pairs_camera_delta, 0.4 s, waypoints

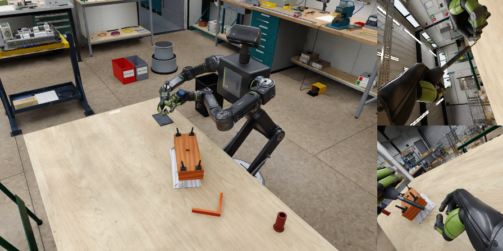R -115 -74 1843, 62 68 -39, -76 40 -52, 0, tips 18 36 106, 19 58 107, 7 45 71, -10 41 62, -21 40 56. L -94 -117 1688, -61 60 -53, 78 56 -27, 0, tips 16 -43 124, 17 -53 123, 6 -42 79, -10 -38 75, -23 -36 72. Base. Camera 1103, 2 -83 -56

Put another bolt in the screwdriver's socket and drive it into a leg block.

R: position x=-12 y=-6 z=+24 rotation rx=+18.3 ry=-5.3 rz=+15.7 grip=+2 thumb thumb_x=+0 thumb_y=-1 thumb_z=+0 index index_x=+0 index_y=+1 index_z=+0 middle middle_x=+0 middle_y=-1 middle_z=+3 ring ring_x=+0 ring_y=-1 ring_z=+3 little little_x=+0 little_y=-1 little_z=+3 | L: position x=+31 y=-24 z=-152 rotation rx=-7.8 ry=+4.9 rz=-9.6 thumb thumb_x=+2 thumb_y=-14 thumb_z=-5 index index_x=+2 index_y=+12 index_z=-5 middle middle_x=+0 middle_y=-1 middle_z=-5 ring ring_x=+0 ring_y=-2 ring_z=-9 little little_x=+2 little_y=-2 little_z=-13 | base forward=+0 left=+0 turn_left=+0.0
